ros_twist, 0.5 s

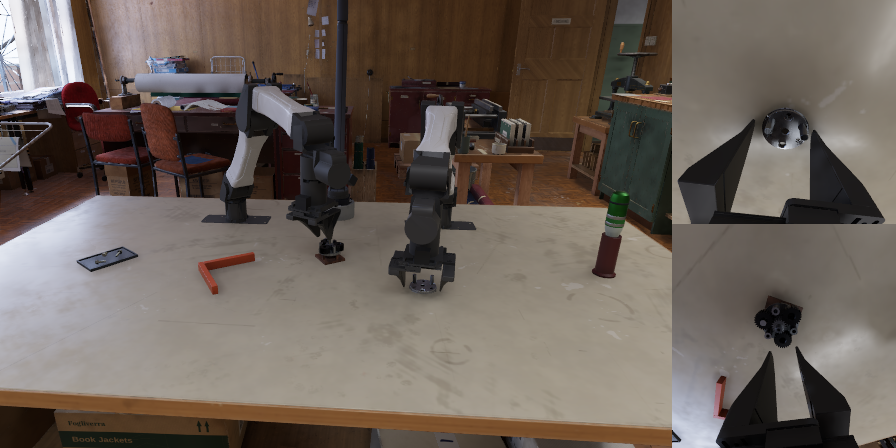R 344 -6 75, -1 -2 -100, 46 89 -2, 30. L 463 213 15, 1 -1 -100, 17 99 -1, 72. Camera 1361 104 476, -94 -8 -35, -8 100 0

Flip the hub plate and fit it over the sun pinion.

right_twist: {linear: {x: 0.000, y: 0.000, z: 0.001}, angular: {x: 0.00, y: 0.00, z: 0.00}}
right_gripper: {position: 0.030}
left_twist: {linear: {x: -0.001, y: 0.001, z: -0.002}, angular: {x: 0.00, y: 0.00, z: 0.00}}
left_gripper: {position: 0.046}
